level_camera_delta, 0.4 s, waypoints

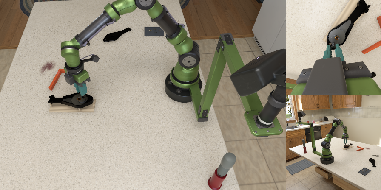R -255 786 680, 0 100 0, -75 0 67, 16. Camera 891, 0 77 64, 100 0 0

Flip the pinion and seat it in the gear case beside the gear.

R512501502500446500484
